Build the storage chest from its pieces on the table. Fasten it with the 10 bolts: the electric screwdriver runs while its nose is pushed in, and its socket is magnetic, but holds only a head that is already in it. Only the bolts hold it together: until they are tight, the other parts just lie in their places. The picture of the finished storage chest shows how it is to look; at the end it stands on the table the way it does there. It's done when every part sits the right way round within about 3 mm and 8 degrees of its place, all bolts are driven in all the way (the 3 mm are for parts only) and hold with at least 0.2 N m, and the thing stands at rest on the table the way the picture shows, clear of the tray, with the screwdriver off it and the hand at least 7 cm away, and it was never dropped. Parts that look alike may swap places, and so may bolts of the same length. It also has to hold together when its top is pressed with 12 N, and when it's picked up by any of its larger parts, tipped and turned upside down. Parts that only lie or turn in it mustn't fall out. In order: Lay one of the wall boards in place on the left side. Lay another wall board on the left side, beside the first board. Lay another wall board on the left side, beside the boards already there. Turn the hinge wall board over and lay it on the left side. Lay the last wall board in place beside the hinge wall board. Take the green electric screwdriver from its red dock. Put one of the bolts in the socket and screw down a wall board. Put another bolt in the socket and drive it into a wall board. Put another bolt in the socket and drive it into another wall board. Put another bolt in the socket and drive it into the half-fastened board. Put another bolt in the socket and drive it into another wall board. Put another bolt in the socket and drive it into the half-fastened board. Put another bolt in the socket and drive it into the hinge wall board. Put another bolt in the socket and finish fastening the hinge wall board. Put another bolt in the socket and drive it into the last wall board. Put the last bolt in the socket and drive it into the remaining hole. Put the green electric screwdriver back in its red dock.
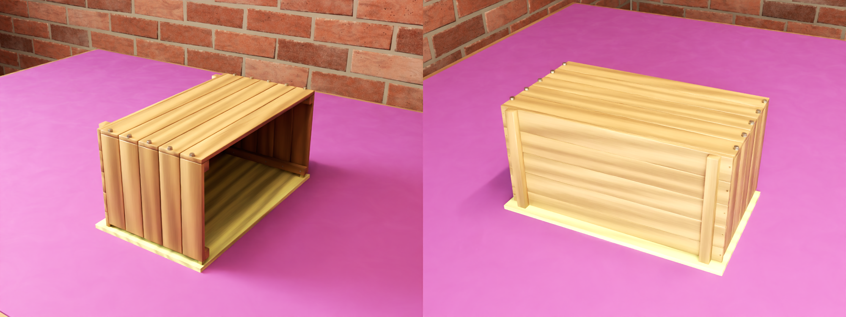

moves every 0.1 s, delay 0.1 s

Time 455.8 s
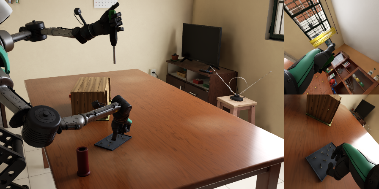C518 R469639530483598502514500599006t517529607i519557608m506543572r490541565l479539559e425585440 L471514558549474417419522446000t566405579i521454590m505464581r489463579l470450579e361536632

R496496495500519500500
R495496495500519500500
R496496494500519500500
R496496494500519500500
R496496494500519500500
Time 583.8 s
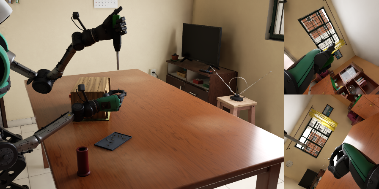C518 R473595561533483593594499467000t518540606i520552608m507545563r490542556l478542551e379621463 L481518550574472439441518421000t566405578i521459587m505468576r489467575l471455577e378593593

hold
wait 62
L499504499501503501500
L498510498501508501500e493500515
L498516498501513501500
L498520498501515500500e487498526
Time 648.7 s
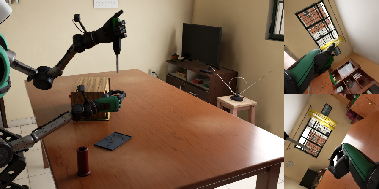C518 R473595560532482593595502467000t518540606i519552608m507545563r490543556l478542551e373622468 L480522549567473431433516428000t566405578i521460586m505469574r489468574l471456576e376590600

R499499501501500502500 L494527498500514500500
R499499500501500501500 L496526499500510501500e486505513
L498523499
L500518499e493507500
L501512499501501500500
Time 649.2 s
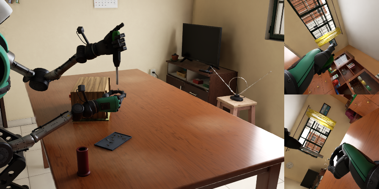C518 R473595560533481592594505467000t518540606i519552608m507545563r490543556l478542551e373622469 L477535548555473421422516440000t566405578i521460585m505469574r489468574l471456576e368594606

L500506499
R500498500 L500502499501500500500
hold
hold
hold
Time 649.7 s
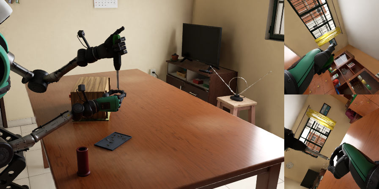C518 R473595560533481593594505467000t518540606i519552608m507545563r490543556l478542551e374622469 L478538548555473421421516440000t566405578i521460585m505469574r489468574l471456576e367596605

R499500500
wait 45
L499499500
L500499501
L501500502
hold
hold
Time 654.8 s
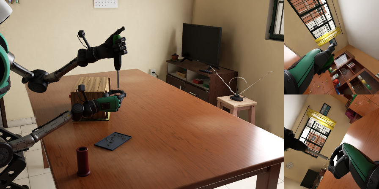C518 R473595560533481593594505467000t518540606i519552608m507545563r490543556l478542551e373622469 L478538548555473421421516440000t566405578i521460585m505469574r489468574l471456576e367596606

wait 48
L500499500
L500501500501499500500
L501502501501498500500
L501501501500496500500
Rt501504499 L501499501500495500500
Rm500500501 L500499500500494500500
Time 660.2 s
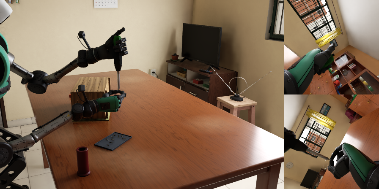C518 R473595560533481593594505467000t518540606i519552608m507545563r490543556l478542551e373622469 L479539549557473422423517438000t566405578i521460585m505469574r489468574l471456576e367597604

Rr500500501
L498500498501500500500
Rt501503498r500499501l500500501 L498500498501505500500
Rm500500501 L498500499500509501500
L498500500500510501500
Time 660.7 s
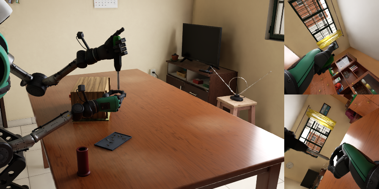C518 R473595560533481592594505467000t518540606i519552608m507545564r490543557l478542551e373622469 L479539548559473424425517436000t567405578i521460585m505469574r489468574l471456576e367599602

Rt501504498i501495497 L498499501501509500500r500500496
Rm500500499 L499499500
Rr500501499l500500499 L500499500501500500500
L500499499501496500500
L499499499501494500500
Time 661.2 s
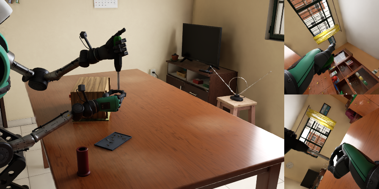C518 R473595560533481593594505467000t518540606i520552608m507545564r490543557l478542552e373622469 L478540548550473418418516445000t566405578i521460585m506470574r489469574l471456576e366594608

L499498499501495500500
L500499500i500501497e500502496
L501498501500499500500e501499500
L501496500
Rt500504498 L500495499501500500500
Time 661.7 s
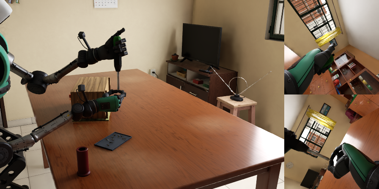C518 R473595560533481592594505467000t518540606i520552608m507545563r490543556l478542551e373622469 L478540549555473421422516440000t567405578i521460585m506470574r489469574l471456576e366597604

hold
hold
hold
hold
hold
hold
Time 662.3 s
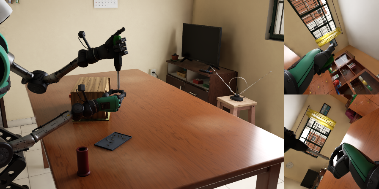C518 R473595560533481593594505467000t519539606i520552608m507545563r490543556l478542551e374622469 L479539549555473421422516439000t567405578i521460585m506470574r489469573l471456576e367597604

hold
hold
hold
hold
hold
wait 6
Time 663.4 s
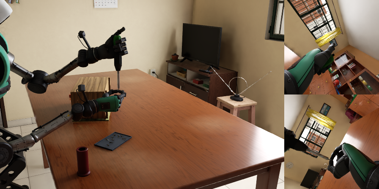C518 R473595560533481593594505467000t518539607i520552608m507545563r490543556l478542551e373622469 L479539548555473421422516440000t567405578i521460585m506470574r489469573l471456576e367596605

R499500499t500504498i501496497
Rt500502499i500498499
Rt500499500i500501500
hold
Rt500497500i500502500
Rt500497500i500503500
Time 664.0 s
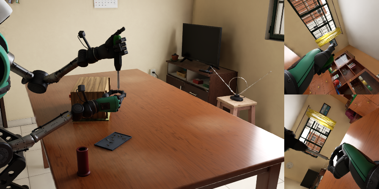C518 R473595560533481593594505467000t518539607i520553608m507545563r490543556l478542551e373622468 L479539548555473421422516440000t567405578i521460585m506470574r489469573l471456576e367596605

Rt500497500
Rt500499500i499504500m500499504r500498503l501498502
Rm500500506r500499503l501497503
R498502496t499501500m500500506r500498507l500499504 L500496500
R497505492m500500506l500500503 L499491500
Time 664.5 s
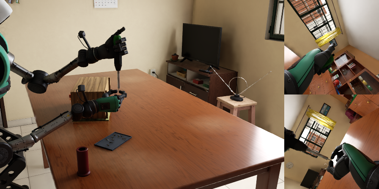C518 R473595560533481593594505467000t518536607i519557608m507544567r490542558l478540553e373622469 L479539548555473421422517440000t567405578i521460585m506470574r489469573l471456576e367596605

R496504491497498502500m499499505r500500504l501500502 L497487502501499500500
R496501493493495504500r500500502l501500502 L494485506501497500500e501494507
R498496500489493505500r500500502 L490490515501494501500e493500508
R500492508487492506500m500500501l500500502 L485497524500490501500e485508507
R500490513486491507500 L482504531500488500500
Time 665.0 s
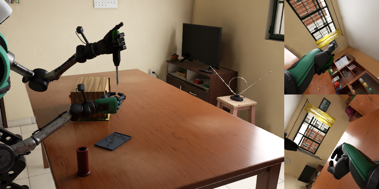C518 R471597557528490595596507472000t517537607i519558608m506543573r490541564l479539557e383619454 L477534552559473424425517436000t567405578i521460585m506470574r489469573l471456576e367595607

R500491514485491507500r500499501l500500502 L482507532501488500500e477516502
R500490513485491507500 L482508530501488500500e477515501
R501489512485491507500 L482507529500487500500e478514500
R501489513485491508500 L483507530500487500500
R501489515485491508500 L483506531500487500500
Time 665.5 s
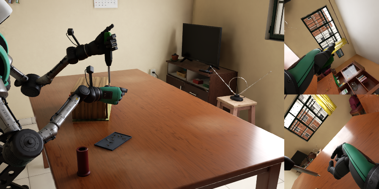C518 R471593564513517598598513484000t517537607i519558608m506543574r490540566l479539559e411604445 L468537568574473438440516421000t567405578i521460585m506470574r489469573l471456576e355603608

R500489516485491507500 L483506531501488500500e480511498
R501488516485491507500 L483505530501488500500e481509498
R501488515485491507500 L485507528500488500500e482509497
R501488515485491507500 L486510526500489500500
R502489515485491507500 L490514518500492500500e483510494
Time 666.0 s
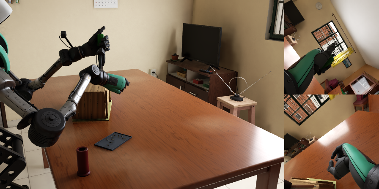C518 R471589572495543590597524494000t517537607i519558608m506543574r490540566l479539559e427590452 L460541585586473456459517410000t567405578i521460585m505470574r489469573l471456576e345608606

R502489516486491507500 L494517510500496500500
R502491514488492507500e516477525 L498516503500498500500
R501493511490494505500 L500513500
R501496506493496503500 L500507499
hold
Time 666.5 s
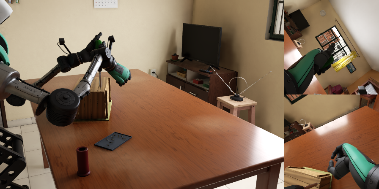C518 R472585579477560576594534502000t517537607i519558608m506543574r490540566l479539559e436579465 L457549590589473463466517407000t567405578i521460585m505470574r489469573l471456576e338613602

hold
hold
hold
hold
hold
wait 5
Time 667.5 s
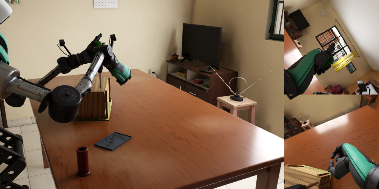C518 R471585580475562574593536502000t517537607i519558608m506543574r490540566l479539559e437578467 L457549590589473463466517407000t567405578i521460585m505470574r489469573l471456576e338613601

hold
hold
hold
hold
hold
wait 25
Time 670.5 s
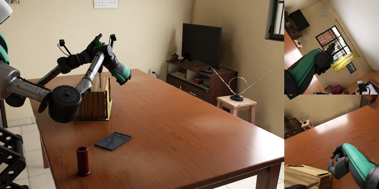C518 R471585580475562574593536502000t517537607i519558608m506543574r490540566l479539559e437578467 L457549590589473463466517407000t567405578i521460585m505470574r489469573l471456576e338613601

hold
hold
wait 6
L499499500
L498500500
hold
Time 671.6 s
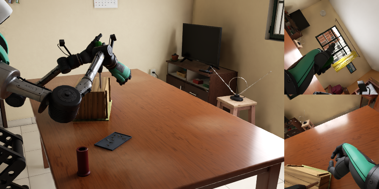C518 R471585580475562574593536502000t517537607i519558608m506543574r490540566l479539559e437578467 L457550590589473463466517407000t567405578i521460585m505470574r489469573l471456576e338613601

hold
hold
hold
hold
hold
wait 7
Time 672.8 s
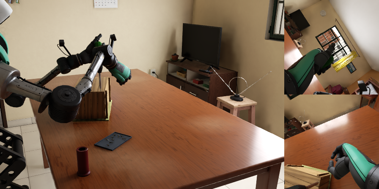C518 R471585580475562574593536502000t517537607i519558608m506543574r490540566l479539559e437578467 L457550590589473463466517407000t567405578i521460585m505470574r489469573l471456576e337613601

hold
hold
hold
hold
hold
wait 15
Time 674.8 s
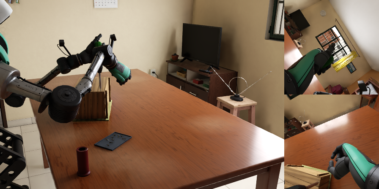C518 R471585580475562574593536502000t517537607i519558608m506543574r490540566l479539559e437578467 L457550590589473463466517407000t567405578i521460585m505470574r489469573l471456576e337613601

hold
hold
hold
hold
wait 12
L498502499
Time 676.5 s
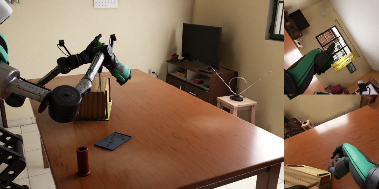C518 R471585580475562574593536502000t517537607i519558608m506543574r490540566l479539559e437578467 L457550590589473463466517407000t567405578i521460585m505470574r489469573l471456576e337613601

L497505499
L498503500
L500499500i500501497
L501499500
L500501499r500500496
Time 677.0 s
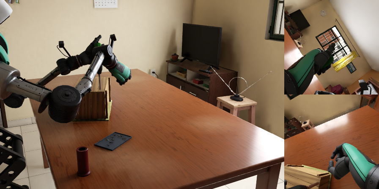C518 R471585580475562574593536502000t517537607i519558608m506543574r490540566l479539559e437578467 L456551591589472463466517407000t567405578i521460585m505470574r489469573l471456576e336614600

L499502499
L499503499e497499501
hold
hold
hold
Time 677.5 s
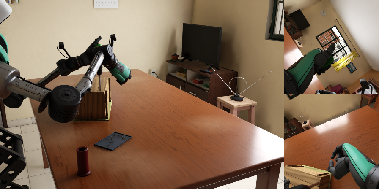C518 R471585580475562574593536502000t517537607i519558608m506543574r490540566l479539559e436578467 L456552590589473463466517407000t567405578i521460585m505470574r489469573l471456576e335614600

R500499500 L500500500500500501500
hold
hold
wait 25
R500501499500499499500
R502505496500495497500 L499501500
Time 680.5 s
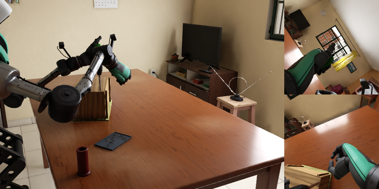C518 R471585580475562574593535502000t517537607i519558608m506543574r490540566l479539559e436578467 L456552590589473463466517407000t567405578i521460585m505470574r489469573l471456576e336614600

R503509492500490495500 L499503500
R505513488499486493500 L499505500
R505516487499483492500 L500506500
R506517487499482492500 L500506500
R506517488499482491500 L501505500
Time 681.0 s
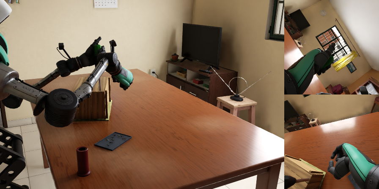C518 R473591574466566567594525523000t517537607i519558608m506543574r490540566l479539559e435579461 L456554590589473462466517408000t567405578i521460585m506470574r489469573l471456576e335615599

R506517488498482491500
R505517489498482491500
R505517489499482491500
R505516488499482491500
R505515487499482491500
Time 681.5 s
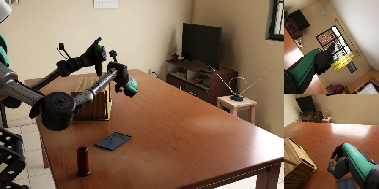C518 R475600568458574552585512552000t517537607i519558608m506543574r490540566l479539559e434580457 L456554590589473462466517408000t567405578i521460585m506470574r489469573l471456576e335615599

R505515487498482491500
R505516488498482492500
R505516490499482492500 L500504501
R505517490499482491500
R505517489498482491500 L500504501
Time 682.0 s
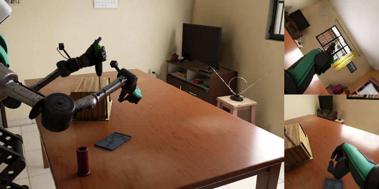C518 R478608561455582536565502576000t517537607i519558608m506543574r490540566l479539559e434581457 L456554590589473462466517408000t567405578i521460585m506470574r489469573l471456576e335615599

R505517489498482491500 L499504501
R505517489499482491500
R505517488499482491500
R504517488498482491500 L500504501
R503516490498482491500 L500505501
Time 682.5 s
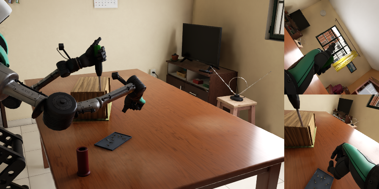C518 R480618554460589520537496593000t517537607i519558608m506543574r490540566l479539559e434582461 L456554590589473462466517408000t567405578i521460585m506470574r489469573l471456576e335615599

R502517490498482491500
R502517489499482491500 L500505500
R503517488499482491500
R504517488499482491500
R504518489498482491500 L500505501
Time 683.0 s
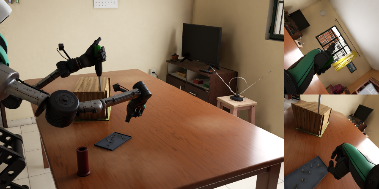C518 R482627547470595507504494600000t517537607i519558608m506543574r490540566l479539559e435581466 L456554590589473462466518408000t567405578i521460585m506470574r489469573l471456576e334615598

R504521488498483491500
R503523488498485492500
R502523492499490495500 L501505501
R501519497
R500511500
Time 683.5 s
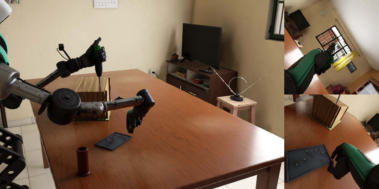C518 R484638542482598499479497598000t517537607i519558608m506543574r490540566l479539559e435581471 L456554590589473462466518408000t567405578i521460585m506470574r489469573l471456576e334615598

L500505502
R500500500
hold
R500500500500499500500 L501505501
hold
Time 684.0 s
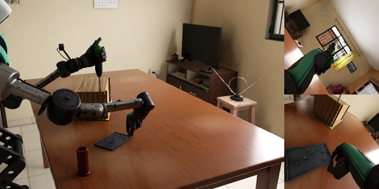C518 R484640541482598499479497598000t517537607i519558608m506543574r490540566l479539559e434582472 L456555590589473462466517408000t567405578i521460585m506470574r489469573l471456576e334615598

L500505501
hold
hold
hold
hold
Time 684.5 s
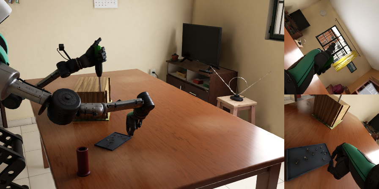C518 R484640541482598499478497598000t517537607i519558608m506543574r490540566l479539559e434582472 L456555590589473462466517408000t567405578i521460585m506470574r489469573l471456576e334615598

hold
hold
hold
L499504501
hold
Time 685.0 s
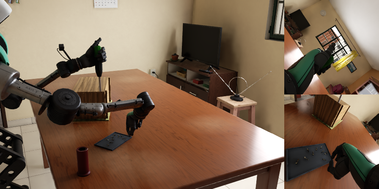C518 R484640542482598499478497598000t517537607i519558608m506543574r490540566l479539559e434582472 L456555590589473463466517408000t568405578i521460585m506469574r489469574l471456576e334615598

hold
L500504501
hold
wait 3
L500502501
L500500501
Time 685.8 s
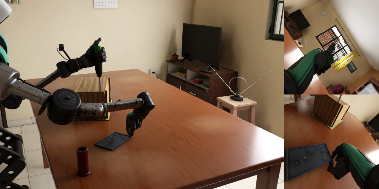C518 R484640542482598499478497598000t517537607i519558608m506543574r490540566l479539559e434582472 L456555590589473462466517408000t568405578i521460585m506470574r489469574l471456576e334615598

L500499501e501499503
L500498501
L500499500
hold
hold
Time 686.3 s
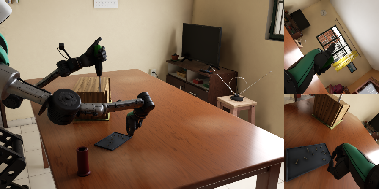C518 R484640542482598499478497598000t517537607i519558608m506543574r490540566l479539559e434582472 L456554590589473463466517407000t567405578i521460585m506470574r489469573l471456576e335615599

hold
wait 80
R498502500499502500500 L500500501500496500500
R496504499499504499500e499503488 L501499503500492500500
R494507498499506499500
R492507498499506500500 L500500500
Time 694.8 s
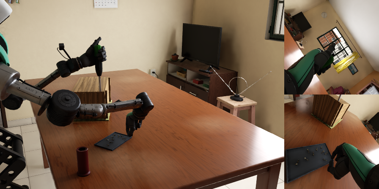C518 R483641542482598498481498598000t517537607i519558608m506543574r490540566l479539559e434583470 L457554591591473467471517406000t567405578i521460585m506470574r489469573l471456576e336616596

R492507499499505500500 L499499499500501500500i500501497
R495505499499504500500 L498499499500503500500
R497505500499503500500 L499498500500503500500
R499504500 L499497500
R499504500 L499496500
